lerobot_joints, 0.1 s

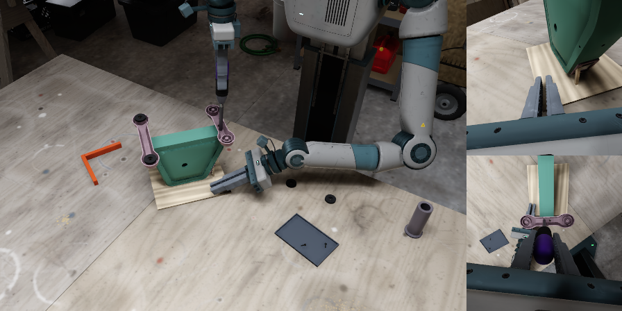R joints 103 35 -91 122 -82 88 -42, 497 -111 341, 7 3 -100, -77 -64 -8, 33. L joints 23 22 -58 101 -160 32 12, 584 -80 22, 56 -69 -45, -78 -63 -1, 8. Torso joints 754. Base. Camera 1266 411 976, -61 -38 -70, -53 85 0
{"right_j1.pos": 102.8, "right_j2.pos": 34.5, "right_j3.pos": -90.7, "right_j4.pos": 122.1, "right_j5.pos": -81.7, "right_j6.pos": 88.1, "right_j7.pos": -42.2, "right_grip.pos": 26, "left_j1.pos": 22.7, "left_j2.pos": 21.8, "left_j3.pos": -57.5, "left_j4.pos": 100.9, "left_j5.pos": -160.4, "left_j6.pos": 32.5, "left_j7.pos": 11.8, "left_grip.pos": 6, "t1.pos": 754.4, "forward.pos": 0.0, "left.pos": 0.0, "turn_left.pos": 0.0}

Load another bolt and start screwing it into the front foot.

{"right_j1.pos": 100.9, "right_j2.pos": 37.0, "right_j3.pos": -88.6, "right_j4.pos": 121.3, "right_j5.pos": -81.0, "right_j6.pos": 87.2, "right_j7.pos": -64.0, "right_grip.pos": 18, "left_j1.pos": 23.3, "left_j2.pos": 21.3, "left_j3.pos": -58.8, "left_j4.pos": 98.9, "left_j5.pos": -159.6, "left_j6.pos": 35.7, "left_j7.pos": 11.8, "left_grip.pos": 7, "t1.pos": 750.9, "forward.pos": -0.1, "left.pos": -0.2, "turn_left.pos": 0.0}
